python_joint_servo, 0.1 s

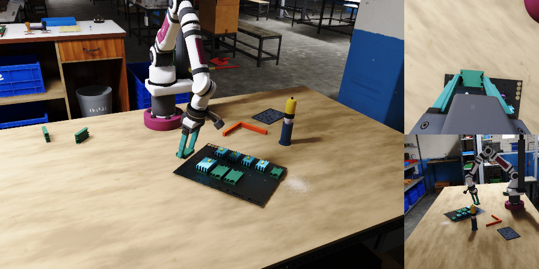R joints -1 38 109 -26 53 142, 337 -31 54, -20 -15 -97, -57 82 -1, 57. Camera 1222 -380 621, -80 37 -47, 41 91 2
arm.servo_j([-0.017, 0.665, 1.902, -0.458, 0.927, 2.472])
arm.gripper.move(0.057)

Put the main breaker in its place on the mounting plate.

arm.servo_j([-0.128, 0.642, 1.941, -0.407, 0.925, 2.547])
arm.gripper.move(0.047)
